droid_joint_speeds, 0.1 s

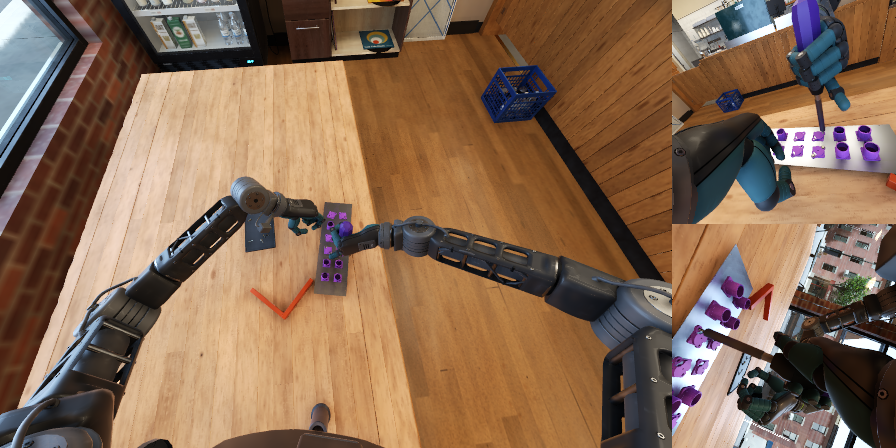R joints 70 43 -102 105 -8 23 -9, 464 52 142, 59 75 -29, -79 62 0, 0, tips 65 96 79, 21 30 72, 5 27 64, -12 30 63. L joints 27 38 -38 101 72 -69 -19, 478 119 61, -21 -13 -97, -53 85 0, 3, tips 18 -33 107, 18 -60 108, 6 -43 74, -10 -41 66. Torso joints 325. Base. Head 7 66. Camera 220 7 706, 41 5 -91, 12 -99 0

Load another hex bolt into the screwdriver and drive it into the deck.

[0.00, -0.04, 0.01, -0.03, 0.00, -0.01, 0.01, 1.00, 0.000, 0.000, 0.000, 0.000, 0.000, 0.000, 0.000, 0.000, 0.000, 0.000, 0.000, 0.000, 0.01, 0.00, 0.00, -0.01, 0.01, 0.00, -0.01, 0.97, 0.000, 0.000, 0.000, 0.000, 0.000, 0.000, 0.000, 0.000, 0.000, 0.000, 0.000, 0.000, 0.000, 0.000, 0.000, 0.00, 0.00, 0.00]
